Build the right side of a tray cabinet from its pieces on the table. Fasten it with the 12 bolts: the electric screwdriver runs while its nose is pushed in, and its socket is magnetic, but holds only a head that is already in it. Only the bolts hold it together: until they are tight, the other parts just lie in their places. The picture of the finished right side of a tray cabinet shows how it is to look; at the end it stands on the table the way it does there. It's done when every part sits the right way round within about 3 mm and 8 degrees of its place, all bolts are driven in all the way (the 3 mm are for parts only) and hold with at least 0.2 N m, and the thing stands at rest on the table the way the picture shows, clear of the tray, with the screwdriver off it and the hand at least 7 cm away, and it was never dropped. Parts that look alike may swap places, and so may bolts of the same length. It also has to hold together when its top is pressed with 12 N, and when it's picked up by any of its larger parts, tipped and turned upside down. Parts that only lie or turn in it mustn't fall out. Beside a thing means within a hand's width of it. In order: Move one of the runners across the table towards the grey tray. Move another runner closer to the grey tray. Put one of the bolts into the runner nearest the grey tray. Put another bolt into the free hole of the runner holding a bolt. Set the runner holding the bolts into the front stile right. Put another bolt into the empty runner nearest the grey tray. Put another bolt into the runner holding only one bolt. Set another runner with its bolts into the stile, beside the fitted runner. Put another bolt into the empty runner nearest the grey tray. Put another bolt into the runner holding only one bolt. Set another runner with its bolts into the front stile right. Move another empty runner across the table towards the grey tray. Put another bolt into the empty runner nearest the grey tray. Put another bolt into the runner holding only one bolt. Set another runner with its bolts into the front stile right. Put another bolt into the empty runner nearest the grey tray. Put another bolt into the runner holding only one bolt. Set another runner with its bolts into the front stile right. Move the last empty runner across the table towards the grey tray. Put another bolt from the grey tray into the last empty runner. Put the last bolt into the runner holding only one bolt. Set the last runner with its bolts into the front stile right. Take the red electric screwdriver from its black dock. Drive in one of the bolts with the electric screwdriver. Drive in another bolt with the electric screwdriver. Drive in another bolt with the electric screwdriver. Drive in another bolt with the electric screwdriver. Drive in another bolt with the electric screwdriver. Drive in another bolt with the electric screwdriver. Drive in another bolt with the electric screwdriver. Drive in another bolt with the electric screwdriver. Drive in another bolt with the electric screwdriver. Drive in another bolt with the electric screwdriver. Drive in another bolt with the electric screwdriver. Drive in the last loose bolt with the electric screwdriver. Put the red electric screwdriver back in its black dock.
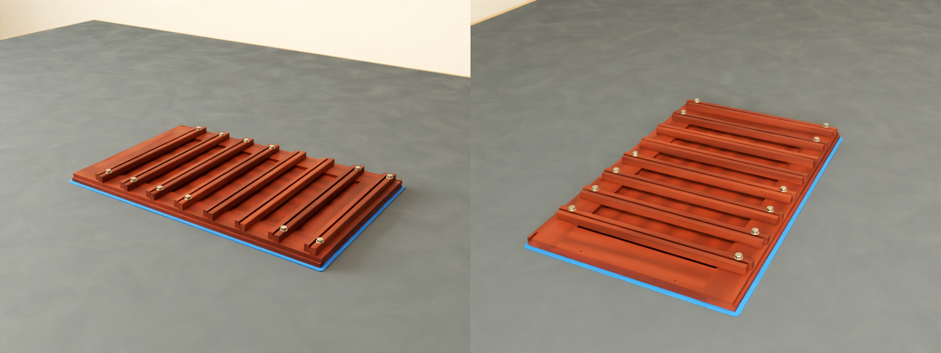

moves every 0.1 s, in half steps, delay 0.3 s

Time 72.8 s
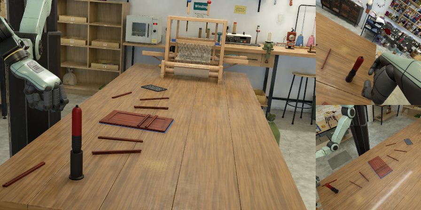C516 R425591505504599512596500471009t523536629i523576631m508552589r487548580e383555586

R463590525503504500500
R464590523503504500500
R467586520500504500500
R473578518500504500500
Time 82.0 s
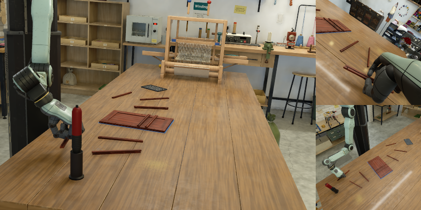C516 R429632561500599513600500502000t522543628i525569630m508554576r486552568e382591631

R542500593503476500500
R542500593503476500500
R540502594503476497500
R540502594503476497500
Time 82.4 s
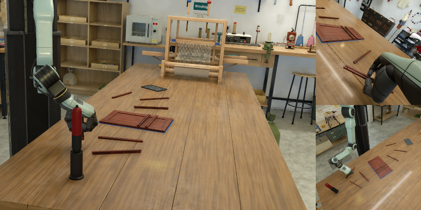C516 R438632582497599513598500520000t523543628i525569630m508554576r486552568e383594643

R540500594503476500500
R540498594503476500500
R540498592501476499500
R539500593501476499500t502506497
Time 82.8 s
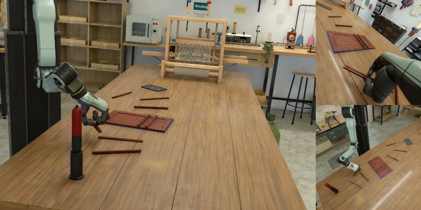C516 R447632603495599513593500538000t523543628i525569630m508554576r486552568e383596653

R540500594503476497500
R543500594503474497500
R543498592501474499500
R543500594503476500500
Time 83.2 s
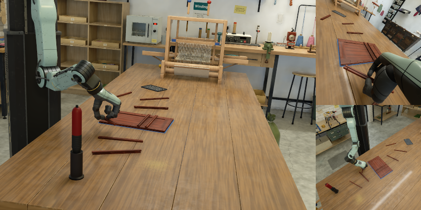C516 R456632626492599511583501556000t523543628i525569630m508554576r486552568e382597661

R543502594504476499500
R544500593503476497500
R546498592501476499500
R546500592501476499500t500506497
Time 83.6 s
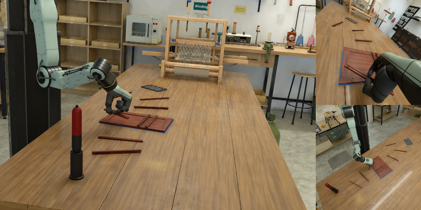C516 R465632647489599510570501571000t524543628i525569630m508554576r486552568e384597663

R543500592503476497500
R542500593503476497500
R542500593503478500500
R544500593503478500500
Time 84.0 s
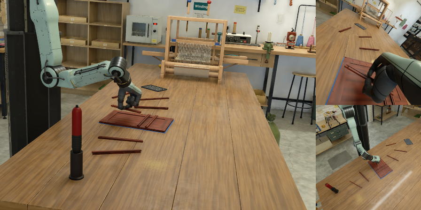C516 R474632667488599508556501583000t523543628i525569630m508554576r486552568e391597663

R544498593501478499500
R543498594503478497500
R542500596503478497500
R543502594501478499500
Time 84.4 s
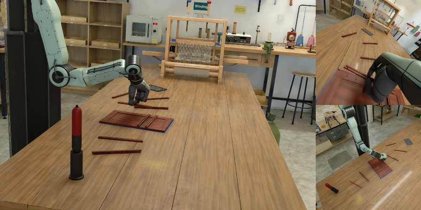C516 R481632685486599506542501591000t523543628i525569630m508554576r486552568e398595665

R543502594501478499500
R540506594501478499500
R539512593503480500500
R539518593503480500500
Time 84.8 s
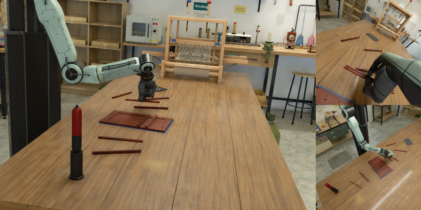C516 R490632706486599503526501597000t523543628i525569630m508554576r486552568e411592670

R537526591503480497500
R532534577502484496500
R524540560501488499500
R515538536501494499500
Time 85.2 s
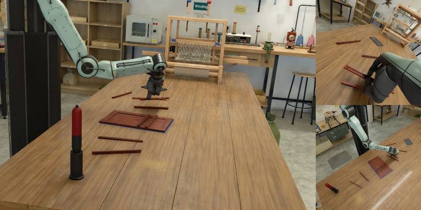C516 R498635726484599501510500600000t523543628i525569630m508554576r486552568e425584678

R508534514
R503522503
R500508500t501506497
hold
